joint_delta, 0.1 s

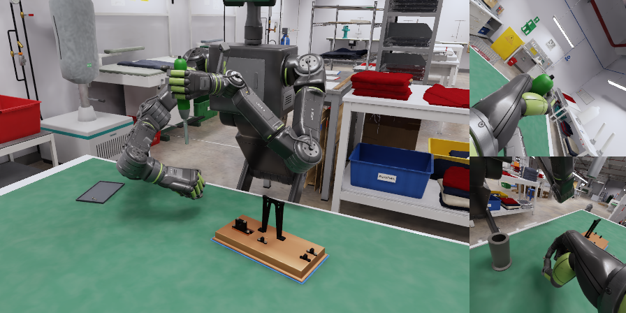R joints 62 2 -61 37 107 -101 -77, 438 10 61, -49 5 -87, -39 88 27, 0, tips 17 38 106, 19 51 107, 7 43 70, -10 41 63, -21 40 57. L joints 47 15 -51 128 -14 -67 134, 487 -59 411, 49 -87 6, -86 -49 -13, 0, tips 35 -63 103, 19 -36 70, 6 -35 69, -9 -31 65, -21 -30 63. Torso joints 390. Base. Camera 1270 567 562, -83 -42 -36, -46 89 1

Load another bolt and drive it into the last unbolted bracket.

R496498521469525490557500t500501499i500499499m500500500r500500500l500500500 L496491493503491492497500t499498498i500492486m500488490r499488488l500490485 B500500500
